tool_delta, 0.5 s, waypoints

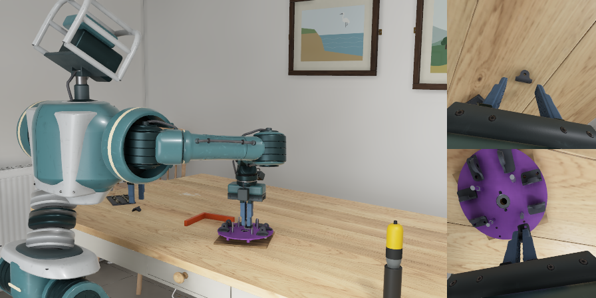R 73 465 1611, 1 100 1, 94 0 -33, 6. L -339 491 2028, 0 100 0, -42 0 -91, 54. Base. Camera 543, 0 14 99, 100 0 0

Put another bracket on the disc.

R500499524499499499494 L500500500
